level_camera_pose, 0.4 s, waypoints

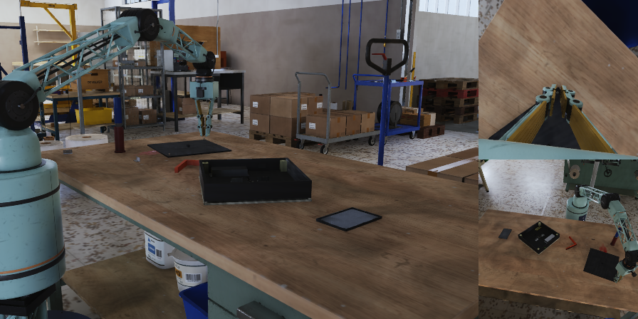R -166 372 2284, 0 100 0, 95 0 -31, 12. Base. Camera 419, 0 22 98, 100 0 0
R458593821500600500595500469012 B500500500

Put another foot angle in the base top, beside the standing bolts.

R452588807500600500592500461046
